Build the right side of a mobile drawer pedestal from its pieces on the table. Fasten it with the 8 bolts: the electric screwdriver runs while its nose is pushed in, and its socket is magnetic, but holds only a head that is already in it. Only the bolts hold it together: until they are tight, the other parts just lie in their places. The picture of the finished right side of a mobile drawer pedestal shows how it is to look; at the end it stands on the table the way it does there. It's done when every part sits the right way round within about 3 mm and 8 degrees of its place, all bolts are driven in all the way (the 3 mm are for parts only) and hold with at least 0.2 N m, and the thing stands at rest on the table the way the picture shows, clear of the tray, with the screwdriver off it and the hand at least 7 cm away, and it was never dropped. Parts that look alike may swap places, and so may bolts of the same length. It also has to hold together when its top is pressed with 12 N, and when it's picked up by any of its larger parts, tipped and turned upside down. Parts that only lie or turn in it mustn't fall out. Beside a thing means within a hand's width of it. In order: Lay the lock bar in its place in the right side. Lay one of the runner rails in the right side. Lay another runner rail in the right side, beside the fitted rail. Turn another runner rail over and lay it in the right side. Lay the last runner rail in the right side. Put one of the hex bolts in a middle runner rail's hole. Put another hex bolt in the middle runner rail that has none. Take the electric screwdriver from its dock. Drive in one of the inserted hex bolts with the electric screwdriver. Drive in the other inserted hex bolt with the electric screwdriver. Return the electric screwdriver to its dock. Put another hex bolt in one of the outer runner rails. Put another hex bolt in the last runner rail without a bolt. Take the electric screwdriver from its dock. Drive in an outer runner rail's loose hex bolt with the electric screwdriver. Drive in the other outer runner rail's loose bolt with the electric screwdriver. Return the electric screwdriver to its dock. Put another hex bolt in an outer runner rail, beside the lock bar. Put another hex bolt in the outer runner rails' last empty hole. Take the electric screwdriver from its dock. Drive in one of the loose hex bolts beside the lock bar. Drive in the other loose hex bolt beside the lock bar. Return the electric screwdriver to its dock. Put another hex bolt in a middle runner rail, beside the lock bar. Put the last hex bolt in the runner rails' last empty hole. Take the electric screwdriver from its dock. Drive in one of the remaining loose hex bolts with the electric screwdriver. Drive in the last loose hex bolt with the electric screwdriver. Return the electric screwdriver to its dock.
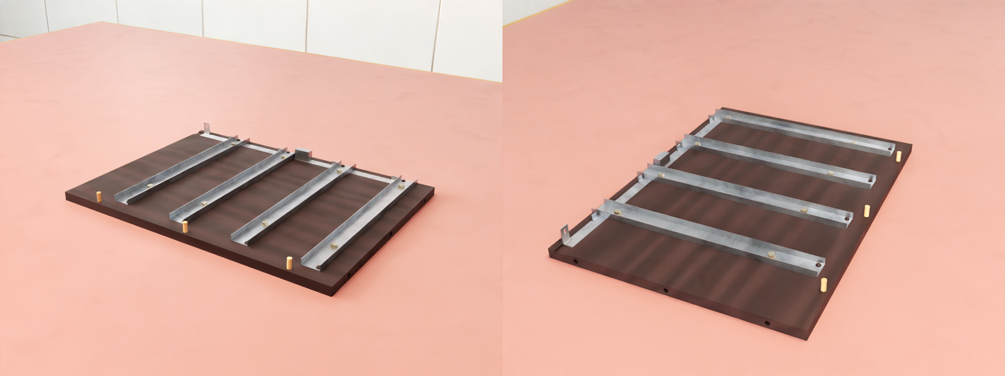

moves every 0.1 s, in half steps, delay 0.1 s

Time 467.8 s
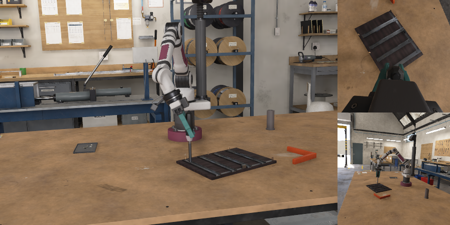C511 R520587578544590495489501401027

hold
hold
hold
hold
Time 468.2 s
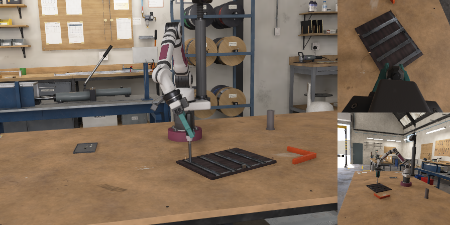C511 R520587578544590495489501401027

hold
hold
hold
hold
